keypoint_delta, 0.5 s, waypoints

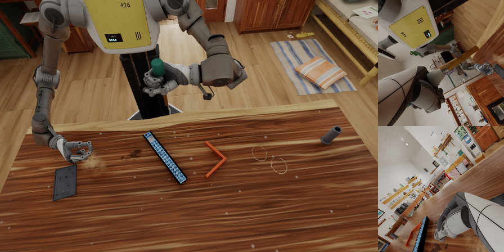R -437 749 392, 96 18 22, 21 4 -98, 0, tips 19 45 122, 20 56 123, 7 48 71, -11 45 63. L -144 426 409, -77 13 -63, 64 4 -77, 0, tips 22 -62 116, 21 -39 75, 6 -38 74, -10 -35 68. Base. Camera 869, -2 83 56, 100 2 0

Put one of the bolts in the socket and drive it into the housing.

R522508513502452510503452510t499504498i500498500m500500500r500499501 L393500487479496524484497528t501491495i500493486m499489489r500492487 B500500500
